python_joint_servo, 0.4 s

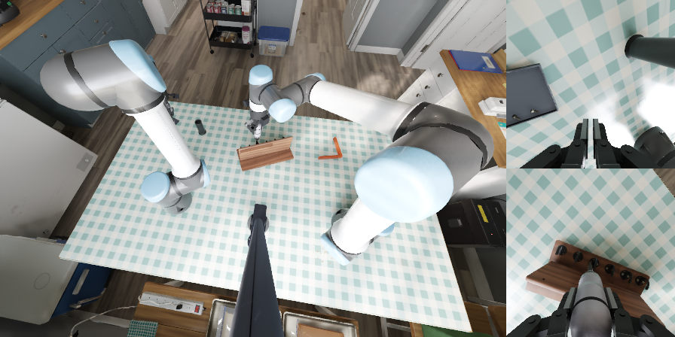R joints 41 16 96 112 90 -4, 412 63 192, 1 1 -100, 71 -70 0, 35. L joints -34 15 108 97 95 119, 478 562 103, -40 -17 -90, -41 -85 34, 6. Camera -100 9 842, 42 6 -91, 15 -99 0
right.servo_j([0.718, 0.271, 1.670, 1.954, 1.578, -0.077])
right.gripper.move(0.035)
left.servo_j([-0.589, 0.260, 1.880, 1.692, 1.654, 2.071])
left.gripper.move(0.006)

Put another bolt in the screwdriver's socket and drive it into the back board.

right.servo_j([0.718, 0.270, 1.668, 1.951, 1.578, -0.077])
right.gripper.move(0.026)
left.servo_j([-0.647, 0.351, 1.874, 1.898, 1.785, 2.364])
left.gripper.move(0.008)
